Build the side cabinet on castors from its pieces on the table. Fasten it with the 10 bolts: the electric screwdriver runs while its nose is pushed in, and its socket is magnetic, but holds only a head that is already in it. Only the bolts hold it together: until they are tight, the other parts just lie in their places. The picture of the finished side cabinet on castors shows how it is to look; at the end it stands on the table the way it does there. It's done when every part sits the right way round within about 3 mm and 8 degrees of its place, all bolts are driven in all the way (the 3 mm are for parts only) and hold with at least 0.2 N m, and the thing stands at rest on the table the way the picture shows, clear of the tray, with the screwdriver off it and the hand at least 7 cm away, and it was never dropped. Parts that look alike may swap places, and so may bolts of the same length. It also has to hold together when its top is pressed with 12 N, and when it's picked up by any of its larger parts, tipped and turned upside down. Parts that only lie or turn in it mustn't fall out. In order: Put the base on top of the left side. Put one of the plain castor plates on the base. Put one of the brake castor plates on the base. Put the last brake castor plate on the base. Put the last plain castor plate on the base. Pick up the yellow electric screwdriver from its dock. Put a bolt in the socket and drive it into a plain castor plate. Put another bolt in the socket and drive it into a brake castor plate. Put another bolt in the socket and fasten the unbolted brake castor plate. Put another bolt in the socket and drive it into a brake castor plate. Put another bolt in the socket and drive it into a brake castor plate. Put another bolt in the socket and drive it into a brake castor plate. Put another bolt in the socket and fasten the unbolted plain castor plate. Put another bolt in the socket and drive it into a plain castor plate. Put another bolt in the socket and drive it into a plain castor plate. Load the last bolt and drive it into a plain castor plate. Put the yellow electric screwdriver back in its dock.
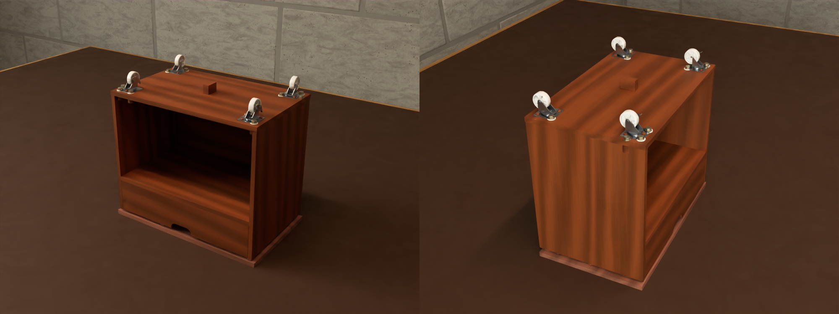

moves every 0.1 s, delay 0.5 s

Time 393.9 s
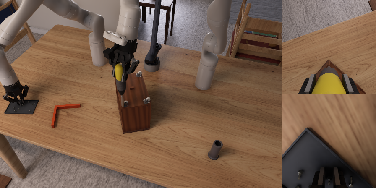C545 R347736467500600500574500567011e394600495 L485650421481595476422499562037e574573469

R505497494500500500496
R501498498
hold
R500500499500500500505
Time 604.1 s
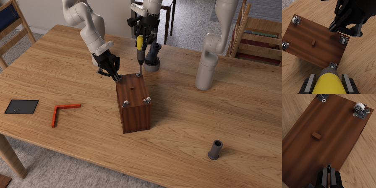C545 R480685458546585474434514427002e409572533 L505651472474595482443500582037e600564509

hold
hold
hold
hold
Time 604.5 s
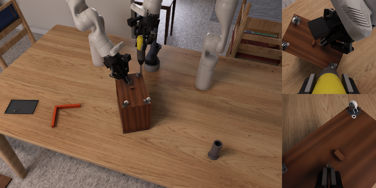C545 R490689458550582473452501412002e408575524 L505651472474595482443500582037e600564509

hold
hold
hold
hold
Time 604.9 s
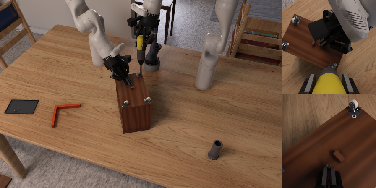C545 R491690457550582472452500412002e408575524 L505651472474595482443500582037e600564509

hold
hold
hold
hold
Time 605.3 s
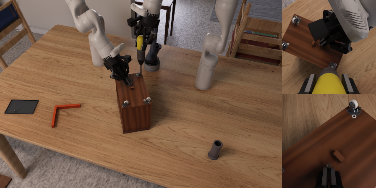C545 R491690457551582472452500412002e408575523 L505651472474595482443500582037e600564509

hold
hold
hold
hold
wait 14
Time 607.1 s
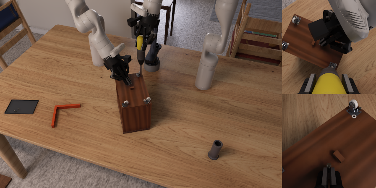C545 R491690457551582472452500412002e408576523 L505651472474595482443500582037e600564509

hold
hold
hold
hold
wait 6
